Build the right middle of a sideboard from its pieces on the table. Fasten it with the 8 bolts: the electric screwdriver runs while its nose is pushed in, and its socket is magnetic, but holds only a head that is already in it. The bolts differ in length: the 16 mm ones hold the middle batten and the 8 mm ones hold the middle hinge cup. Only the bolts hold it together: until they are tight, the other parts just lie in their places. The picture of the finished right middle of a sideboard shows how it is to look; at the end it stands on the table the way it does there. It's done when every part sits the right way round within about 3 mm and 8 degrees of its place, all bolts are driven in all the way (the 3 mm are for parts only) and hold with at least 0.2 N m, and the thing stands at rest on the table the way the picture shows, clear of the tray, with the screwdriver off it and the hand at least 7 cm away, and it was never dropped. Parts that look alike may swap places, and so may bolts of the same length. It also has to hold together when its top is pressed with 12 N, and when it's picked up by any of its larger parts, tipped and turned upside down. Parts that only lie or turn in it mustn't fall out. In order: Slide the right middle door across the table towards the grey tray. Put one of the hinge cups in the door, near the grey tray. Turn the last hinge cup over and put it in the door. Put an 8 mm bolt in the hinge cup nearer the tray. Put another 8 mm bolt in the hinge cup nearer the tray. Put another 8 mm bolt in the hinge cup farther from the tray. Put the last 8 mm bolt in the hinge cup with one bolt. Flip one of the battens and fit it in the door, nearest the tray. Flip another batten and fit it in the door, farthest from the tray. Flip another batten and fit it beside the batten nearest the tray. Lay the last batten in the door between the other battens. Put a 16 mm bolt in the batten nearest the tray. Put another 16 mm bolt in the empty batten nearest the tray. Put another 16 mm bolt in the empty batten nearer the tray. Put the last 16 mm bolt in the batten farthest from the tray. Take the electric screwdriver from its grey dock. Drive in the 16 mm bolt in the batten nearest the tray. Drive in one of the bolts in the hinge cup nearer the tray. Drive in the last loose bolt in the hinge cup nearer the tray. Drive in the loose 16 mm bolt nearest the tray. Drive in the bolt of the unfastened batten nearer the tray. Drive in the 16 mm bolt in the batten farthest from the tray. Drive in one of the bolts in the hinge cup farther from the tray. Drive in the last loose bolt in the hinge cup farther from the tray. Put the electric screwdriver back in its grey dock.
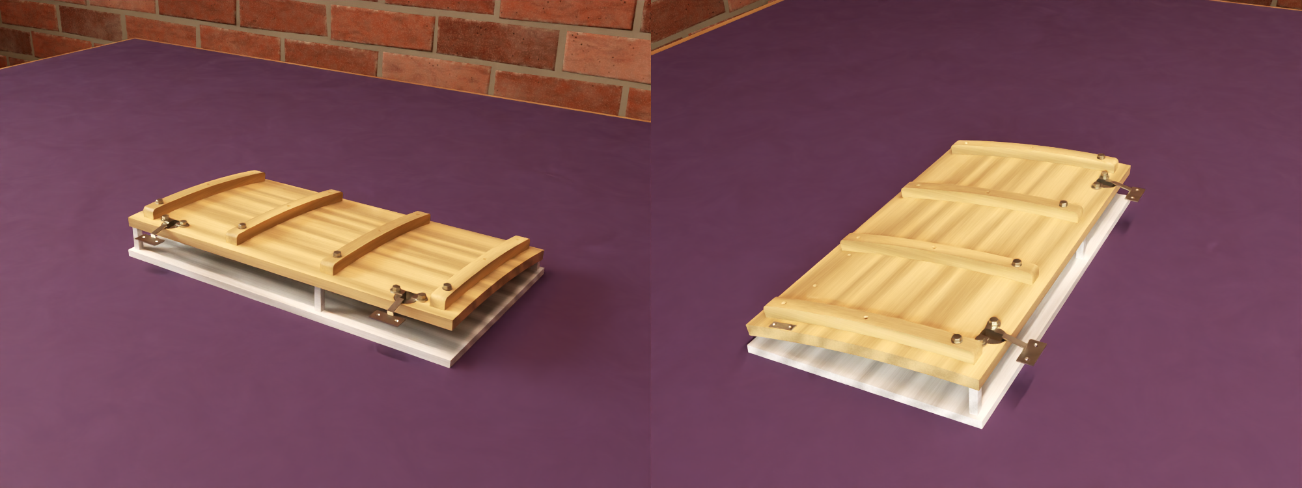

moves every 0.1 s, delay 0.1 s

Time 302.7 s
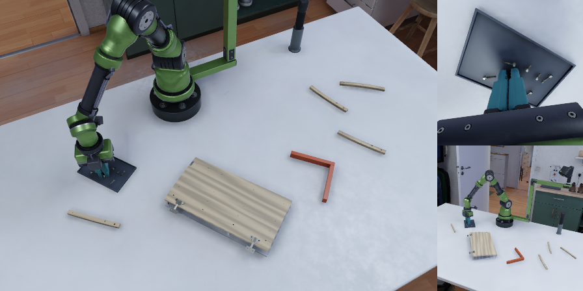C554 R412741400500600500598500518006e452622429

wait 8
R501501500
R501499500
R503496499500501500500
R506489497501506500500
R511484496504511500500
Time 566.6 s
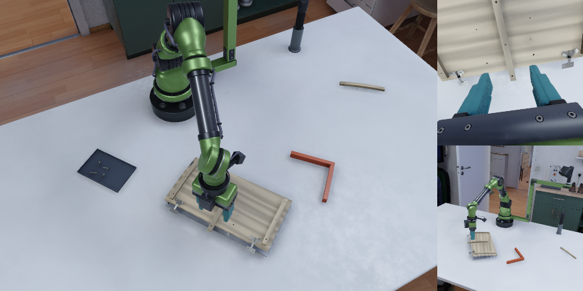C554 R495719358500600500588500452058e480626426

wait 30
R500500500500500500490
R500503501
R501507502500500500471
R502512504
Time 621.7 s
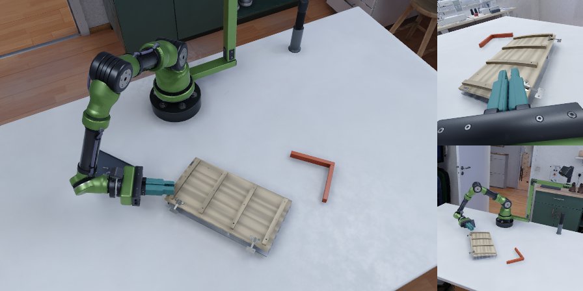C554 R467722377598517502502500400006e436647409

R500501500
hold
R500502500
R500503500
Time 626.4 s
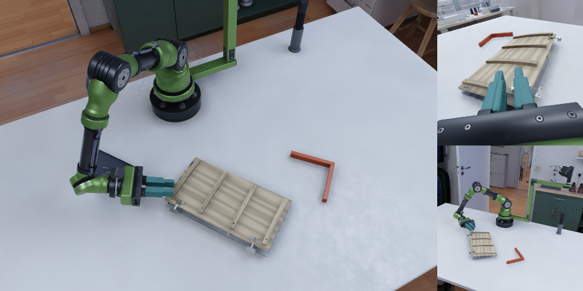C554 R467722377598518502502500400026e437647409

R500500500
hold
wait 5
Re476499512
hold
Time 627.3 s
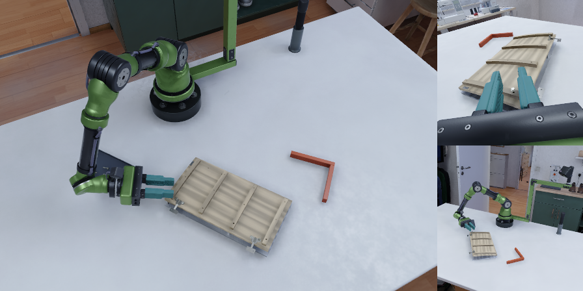C554 R467723377598518503503500400026e432647411

hold
hold
hold
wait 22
R497498502500501503500
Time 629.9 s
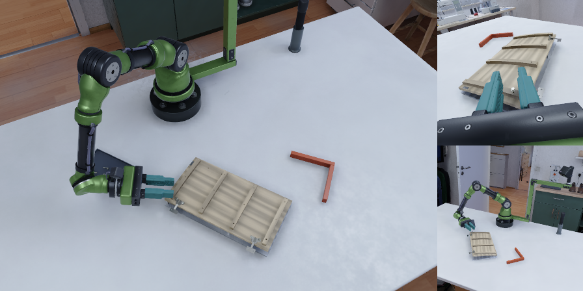C554 R467722377598518502502500400026e431646412

R493495504500502507500
R486494507500503514500
R478497512500504521504
R470500516501506527500
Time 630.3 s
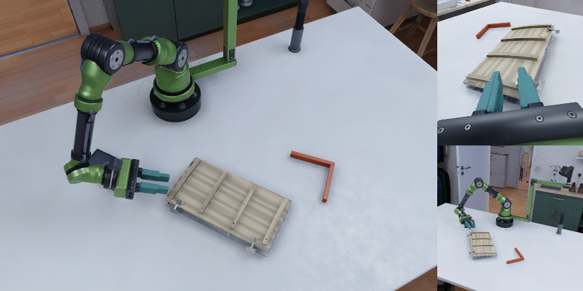C554 R461721381593538498498500400026e436636418

R463504518502508532500
R459507520503508535500
R457510521504508536503
R456512521506508536500
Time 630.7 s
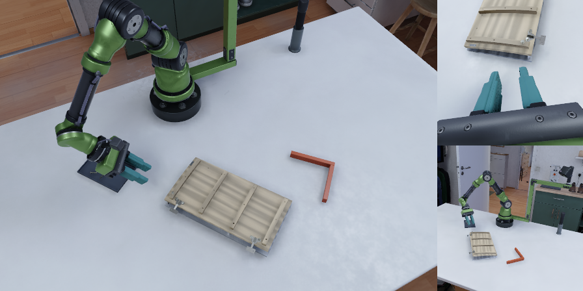C554 R443723389561579490485500401030e448622431

R456513522507508535500
R457515521507508533500
R460517520507507530500
R468516517507505524500
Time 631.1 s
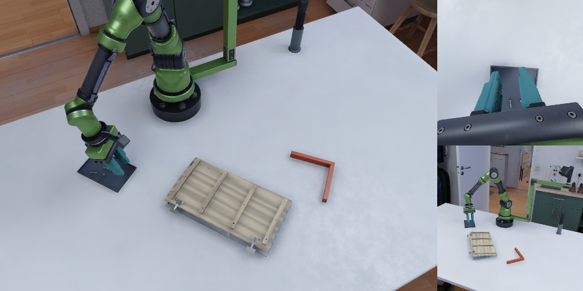C554 R424730399515599495473500404029e457617437

R477514513506504518500
R486511508504503512500
R493508505502501506500
R497504503501500503500
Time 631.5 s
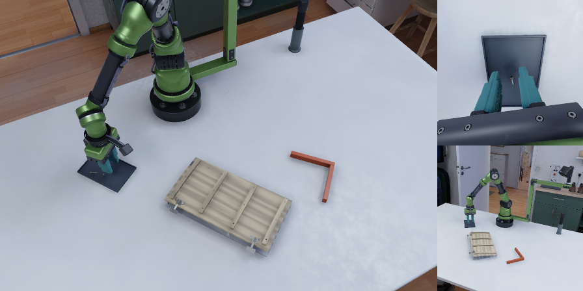C554 R417735403496600501468500405029e461619433

hold
R500501500500500500500
hold
hold
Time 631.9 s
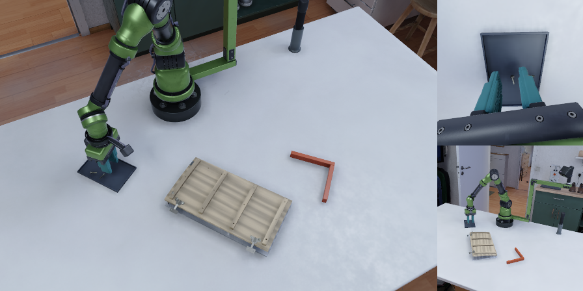C554 R417735403495600501468500405029e461619433

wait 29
R500500500500500500492
hold
R500501499500499500482
R500503499
R500504499
R500503499
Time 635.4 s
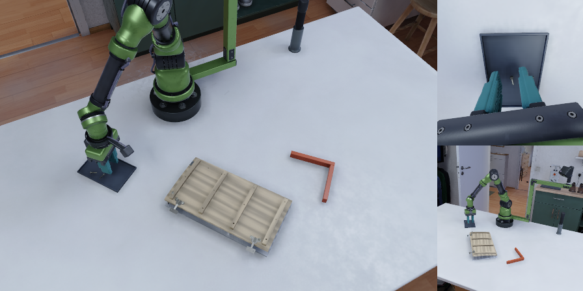C554 R417736403495600501469500405029e460620432

R500503500
R500503500
R500503500
R500505500
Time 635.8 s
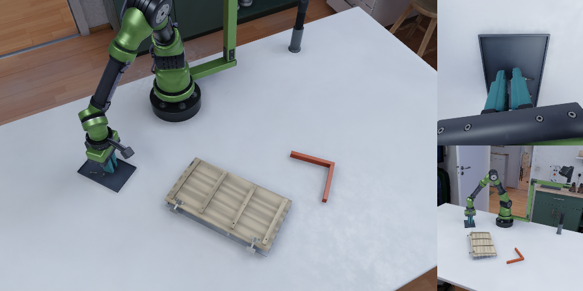C554 R417738403495600501469500405011e460620431

R500506500
R500506500
R500505500
R500503500
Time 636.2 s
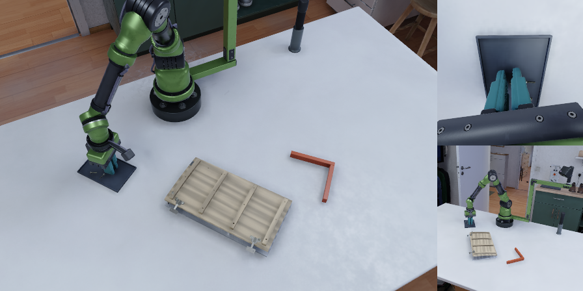C554 R417740403495600501469500405011e459622429

R500501500500499500489
hold
hold
hold
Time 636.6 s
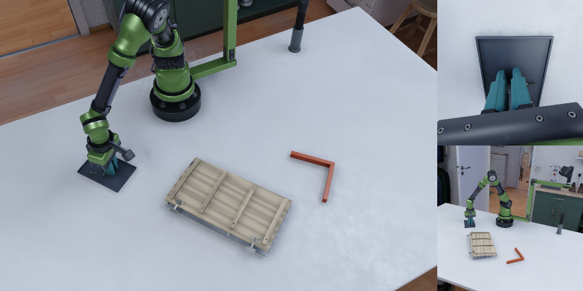C554 R417740403496600501470500405011e459622429

hold
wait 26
R500500500
R500498500
R502494499500500499500
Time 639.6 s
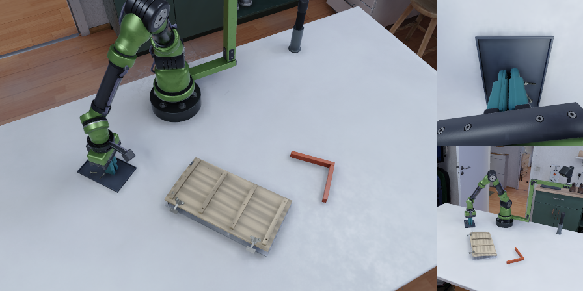C554 R417740403495600501470500405006e459621429

R508487497499498496500
R516482493497496491500
R526478488495493485500
R535476484495491480500
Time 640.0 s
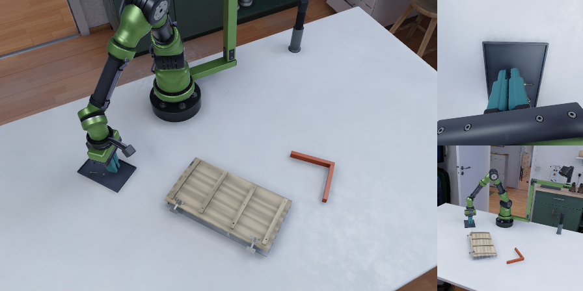C554 R422734401505600498474500403006e458618436

R542478481495489475500
R547482479495488472500
R550484479496487470500
R551484479497487469500
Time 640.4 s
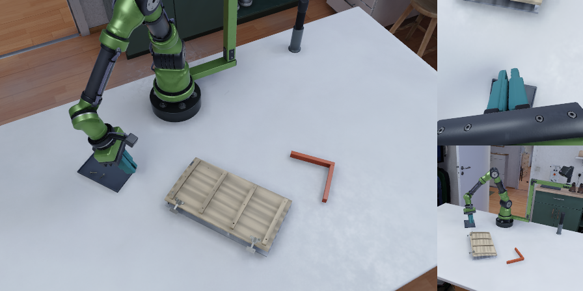C554 R441725392543590495491498400006e453619435

R551485479499487469500
R550488479501488469500
R548491480503488469500
R545494483504488471500
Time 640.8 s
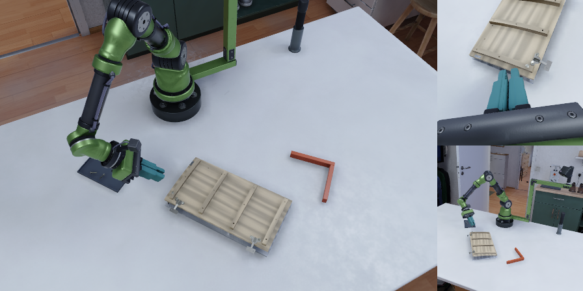C554 R464718382579561507510498401006e447629421

R541497486505490474500
R535500488505492477500
R527504491505493483500
R518505494504495488500
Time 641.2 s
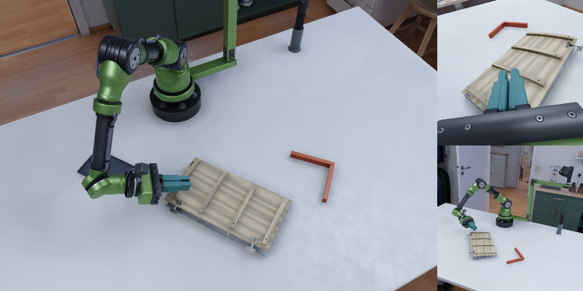C554 R480717376594527523525498403006e442644409

R511505497502498493500
R505504499501499497500
R502502500
hold
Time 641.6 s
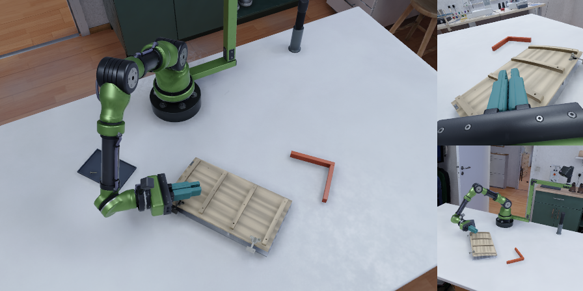C554 R485719375595517528528498404006e441648406

R500501500
hold
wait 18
R501500498
R502501494
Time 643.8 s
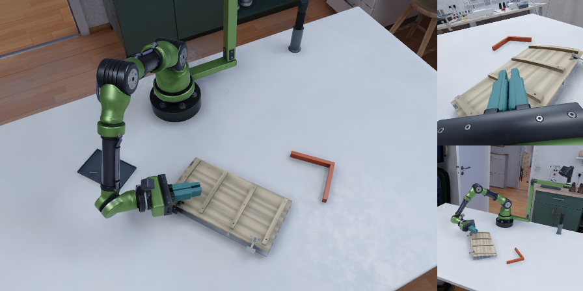C554 R485719375594517528528498404006e441649406

R503502490
R504502486
R505503484
R504504486
